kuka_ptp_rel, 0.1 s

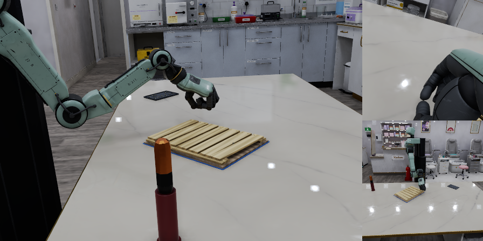R joints -76 21 100 -5 -78 35, 217 642 54, -22 26 -94, 69 72 4, 0, tips 22 45 129, 24 68 131, 8 52 89, -13 49 79. Torso joints 528. Base. Camera 1287 -96 445, -82 48 -32, 52 85 -5

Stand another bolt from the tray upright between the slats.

PTP_REL {A1 -2.03, A2 0.57, A3 -0.59, A4 -0.19, A5 -0.14, A6 -0.85}
GRIP(0.4)
